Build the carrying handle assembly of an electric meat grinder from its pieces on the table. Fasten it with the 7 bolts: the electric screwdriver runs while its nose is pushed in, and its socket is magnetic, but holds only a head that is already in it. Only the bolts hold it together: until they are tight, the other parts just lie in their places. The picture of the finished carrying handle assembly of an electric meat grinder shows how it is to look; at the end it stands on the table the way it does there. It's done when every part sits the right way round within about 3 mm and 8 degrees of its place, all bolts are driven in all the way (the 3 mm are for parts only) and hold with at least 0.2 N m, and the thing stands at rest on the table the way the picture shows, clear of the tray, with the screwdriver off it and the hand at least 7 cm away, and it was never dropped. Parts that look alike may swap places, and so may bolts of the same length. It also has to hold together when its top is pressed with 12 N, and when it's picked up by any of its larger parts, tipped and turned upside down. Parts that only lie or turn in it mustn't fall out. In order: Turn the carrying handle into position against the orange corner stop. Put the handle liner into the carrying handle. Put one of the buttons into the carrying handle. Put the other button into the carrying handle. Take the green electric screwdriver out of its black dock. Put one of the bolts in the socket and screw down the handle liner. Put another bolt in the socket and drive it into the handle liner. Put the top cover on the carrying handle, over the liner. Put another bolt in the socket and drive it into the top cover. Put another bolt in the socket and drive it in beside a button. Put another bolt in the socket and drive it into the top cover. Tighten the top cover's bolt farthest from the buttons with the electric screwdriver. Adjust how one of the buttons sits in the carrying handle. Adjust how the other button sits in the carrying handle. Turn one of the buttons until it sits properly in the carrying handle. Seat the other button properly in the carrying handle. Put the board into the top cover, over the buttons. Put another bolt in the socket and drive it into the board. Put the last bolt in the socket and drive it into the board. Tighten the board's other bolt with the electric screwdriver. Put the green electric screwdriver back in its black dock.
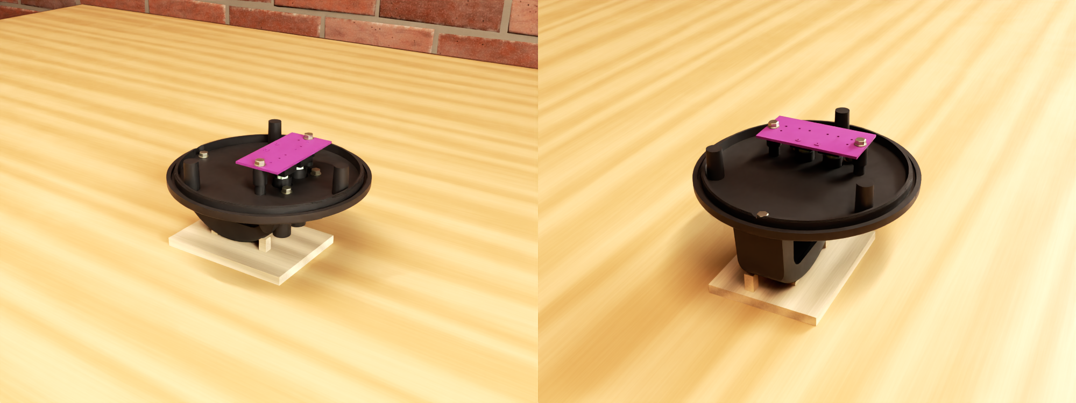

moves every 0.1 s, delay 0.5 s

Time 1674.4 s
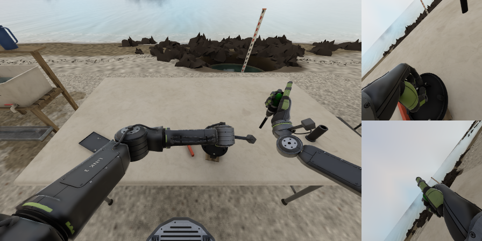C545 R585571363445480581583479551000t568594580i522547583m506536571r488535571l472543574e629575251 L544631346501600507485507401001t518465607i518444608m506455564r490458558l478459552e463580307 E500545

L499499499501497500500
L499498499501497500500
L499498499500498500500
hold
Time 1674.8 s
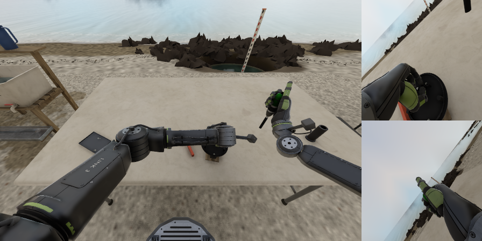C545 R585571363445480581583479551000t568594580i522547583m506536571r488535571l472543574e629575251 L544631345500600506489506401001t518465607i518444609m506455564r490458558l478459552e464580306 E500545

L499499499
hold
hold
hold
